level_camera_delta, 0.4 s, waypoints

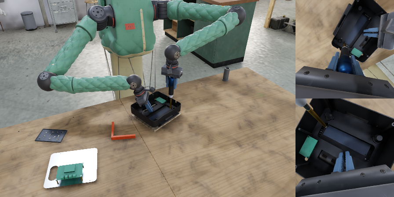R -4 865 1133, 44 90 -5, -12 0 -99, 7. L 120 722 1167, 0 100 0, -89 0 46, 34. Camera 913, -1 57 82, 100 2 0

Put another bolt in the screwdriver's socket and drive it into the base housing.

R468434497499498502502 L493421495501496501466
